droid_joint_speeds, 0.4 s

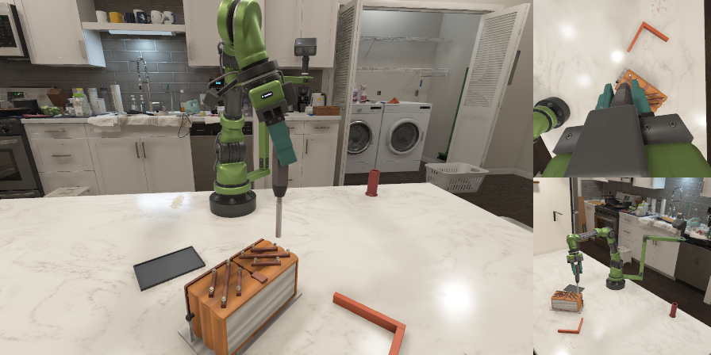R joints 27 17 -18 78 -6 102 -120, 381 -228 305, 26 22 -94, 67 -74 1, 33. Camera 634 -599 417, -59 74 -33, 78 62 0

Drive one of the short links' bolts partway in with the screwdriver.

[-0.05, -0.22, -0.09, 0.36, 0.25, -0.45, 0.52, 0.76]
